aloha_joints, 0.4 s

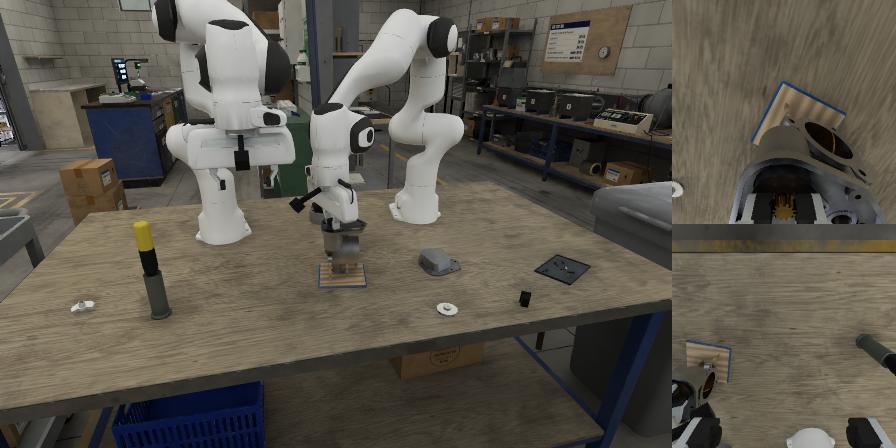R joints 7 -7 5 126 1 61 11, 558 -256 1099, 0 0 -100, 0 -100 0, 80. L joints 34 15 14 122 -6 44 -22, 442 -56 942, -1 2 -100, -96 -27 0, 14. Camera 1310 -239 1325, -89 20 -40, 22 98 -1
[0.588, 0.269, 0.245, 2.136, -0.104, 0.773, -0.392, 0.18, 0.119, -0.120, 0.084, 2.191, 0.011, 1.070, 0.196, 1.00]

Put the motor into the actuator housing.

[0.588, 0.278, 0.244, 2.135, -0.104, 0.768, -0.392, 0.06, 0.119, -0.120, 0.084, 2.191, 0.011, 1.071, 0.196, 1.00]
